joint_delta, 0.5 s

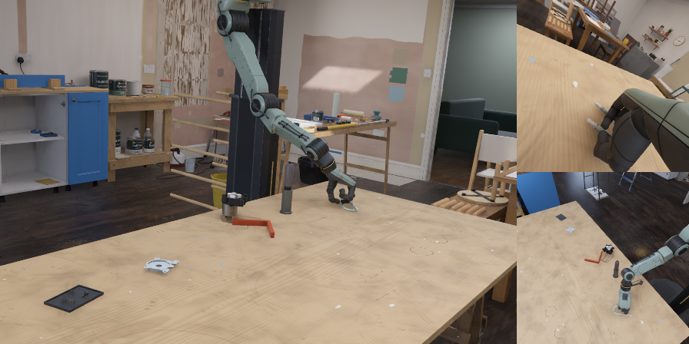R joints -82 30 43 37 -58 -74, 54 614 7, 0 0 -100, -77 64 0, 0, tips 23 44 128, 25 68 130, 8 53 81, -14 50 73. Torso joints 746. Base. Camera 1992 1700 615, -77 -60 -22, -63 78 7

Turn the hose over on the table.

R501509469509517483500t501503499i500498499m500500501r500500500 B500500500
